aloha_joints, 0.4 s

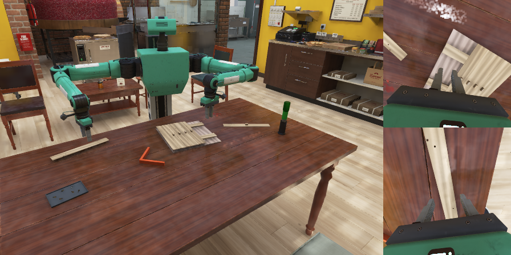R joints 80 90 -89 110 -94 81 -93, 444 -545 68, 0 0 -100, -92 -39 0, 64. L joints 87 41 -87 112 89 -92 93, 529 150 132, 0 0 -100, 38 -92 0, 22. Torso joints 542. Base. Camera 1794 -426 747, -84 31 -45, 34 94 1
[1.526, 0.709, -1.517, 1.951, 1.546, -1.602, 1.630, 0.20, 1.390, 1.568, -1.560, 1.914, -1.633, 1.410, -1.626, 0.58, 0.542, 0.000, 0.000, 0.000]

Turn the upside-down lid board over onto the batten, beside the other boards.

[1.526, 0.709, -1.517, 1.950, 1.546, -1.602, 1.630, 0.20, 1.376, 1.563, -1.568, 1.905, -1.638, 1.390, -1.629, 0.56, 0.542, 0.000, 0.000, 0.000]
